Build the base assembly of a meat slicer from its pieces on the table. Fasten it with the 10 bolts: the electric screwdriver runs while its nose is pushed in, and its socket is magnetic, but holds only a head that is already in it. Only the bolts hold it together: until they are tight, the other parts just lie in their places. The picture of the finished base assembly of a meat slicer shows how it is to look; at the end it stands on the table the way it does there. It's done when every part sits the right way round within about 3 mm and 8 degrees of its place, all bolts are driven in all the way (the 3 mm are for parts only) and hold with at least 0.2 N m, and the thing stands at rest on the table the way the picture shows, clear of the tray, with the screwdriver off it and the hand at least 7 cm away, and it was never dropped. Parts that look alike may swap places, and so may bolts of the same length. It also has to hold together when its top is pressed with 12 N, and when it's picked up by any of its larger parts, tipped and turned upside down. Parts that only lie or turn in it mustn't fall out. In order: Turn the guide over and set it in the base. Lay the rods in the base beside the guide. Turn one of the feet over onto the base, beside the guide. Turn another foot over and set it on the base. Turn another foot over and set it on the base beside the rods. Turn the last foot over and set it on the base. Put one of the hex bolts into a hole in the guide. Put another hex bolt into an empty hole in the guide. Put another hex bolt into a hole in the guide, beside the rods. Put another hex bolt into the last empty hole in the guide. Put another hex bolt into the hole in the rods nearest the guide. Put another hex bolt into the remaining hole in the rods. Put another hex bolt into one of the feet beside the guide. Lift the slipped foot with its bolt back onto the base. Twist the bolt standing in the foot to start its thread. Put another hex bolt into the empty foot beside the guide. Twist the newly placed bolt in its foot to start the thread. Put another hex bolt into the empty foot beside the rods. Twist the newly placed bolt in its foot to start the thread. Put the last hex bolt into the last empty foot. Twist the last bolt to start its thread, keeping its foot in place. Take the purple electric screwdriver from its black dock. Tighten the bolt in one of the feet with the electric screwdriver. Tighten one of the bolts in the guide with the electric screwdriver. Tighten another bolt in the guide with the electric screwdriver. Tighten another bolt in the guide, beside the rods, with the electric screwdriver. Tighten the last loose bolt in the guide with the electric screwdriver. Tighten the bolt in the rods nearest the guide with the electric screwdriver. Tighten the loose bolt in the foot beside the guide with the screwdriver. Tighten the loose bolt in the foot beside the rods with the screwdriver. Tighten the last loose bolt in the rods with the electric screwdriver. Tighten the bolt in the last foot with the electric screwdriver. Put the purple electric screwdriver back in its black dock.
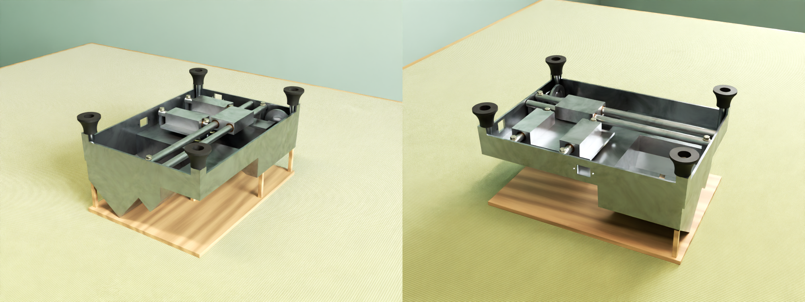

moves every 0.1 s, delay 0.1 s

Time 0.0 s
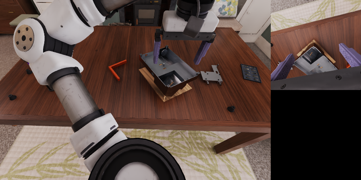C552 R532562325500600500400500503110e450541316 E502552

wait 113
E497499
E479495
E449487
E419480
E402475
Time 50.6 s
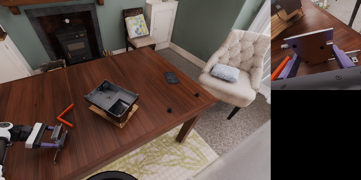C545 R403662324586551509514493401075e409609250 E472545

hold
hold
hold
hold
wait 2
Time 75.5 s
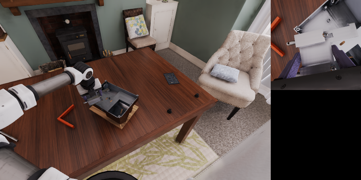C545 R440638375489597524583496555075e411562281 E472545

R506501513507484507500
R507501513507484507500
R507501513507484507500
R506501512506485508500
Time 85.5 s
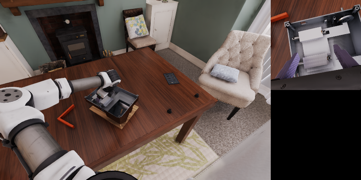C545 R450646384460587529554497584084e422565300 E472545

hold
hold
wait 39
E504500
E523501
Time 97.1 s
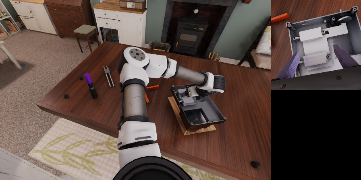C548 R580642372494587549599497516084e499563337 E520548

R500491500
R500493500
hold
hold
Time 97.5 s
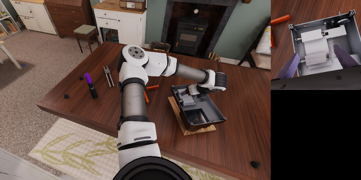C548 R580640372494587549599497516084e499561337 E520548

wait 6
B501501500
B503505500
B505511500
B508516500
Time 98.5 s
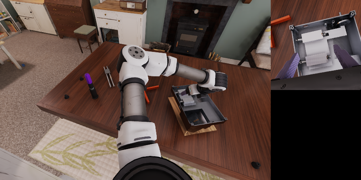C548 R580640372494587549599497516084e498561337 E520548

B510521501
B513525501
B515530501
B517533500
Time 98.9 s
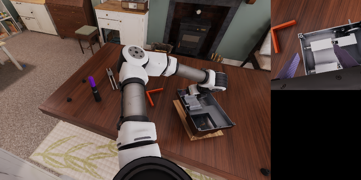C548 R580640372494587549599497516084e498561337 E520548

B518536501
B519539501
B520541501
B521543501
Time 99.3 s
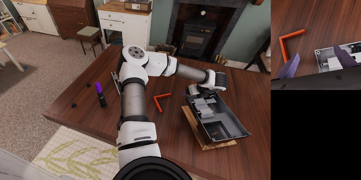C548 R580640372494587549599497516084e500561335 E520548

B522543501
B522543501
B522543501
B521542501
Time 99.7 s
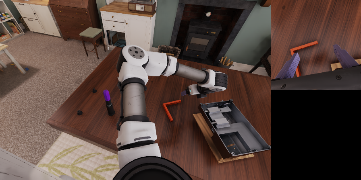C548 R580640372494587549599497516084e500561335 E520548

B520540501
B518537501
B517534500
B515530500
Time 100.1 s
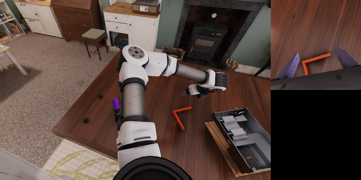C548 R580640372494587549599497516084e499561337 E520548

B514526501
B511522501
B509518500
B506513500
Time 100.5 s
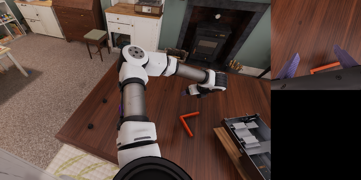C548 R581640372494587549599497516084e499561336 E520548

B503507500
hold
hold
hold
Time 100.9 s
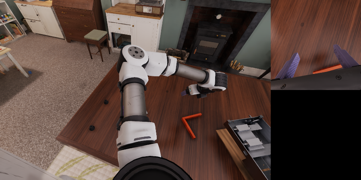C548 R580640372494587549599497516084e498561337 E520548

hold
hold
hold
hold
hold
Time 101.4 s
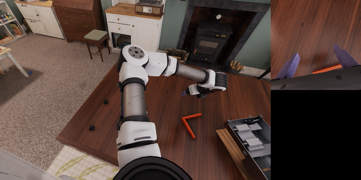C548 R580640372494587549599497516084e499561337 E520548

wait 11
R498500501500501500492
R493501502500503500500
R483503505500508500500
R470506508499514500500
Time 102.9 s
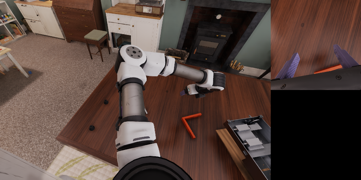C548 R577640373497587549599497511076e494561336 E520548

R459508512498518500500
R453509514498521500500
R451510514499522500500
R452509513499522501500e449495476
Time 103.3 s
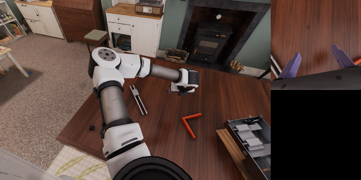C548 R556645379513588545597498477076e471560329 E520548

R452508512499522501500
R452508512499523501500
R452509512499523501500
R453510512499522501500
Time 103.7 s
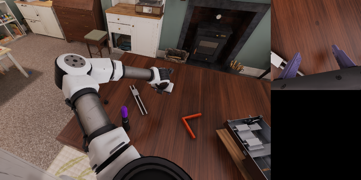C548 R535648384525589538585499447076e453559318 E520548

R453511512499522501500
R451511512499523501500
R450510513499523501500
R450510512500523502500
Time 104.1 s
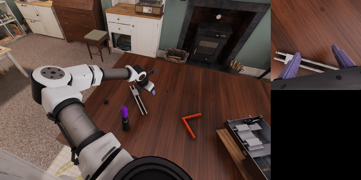C548 R517652389534590528566498425076e442565309 E520548

R452509511500523502500
R455508511500521501500
R462507509500517501500
R475506506500512501500
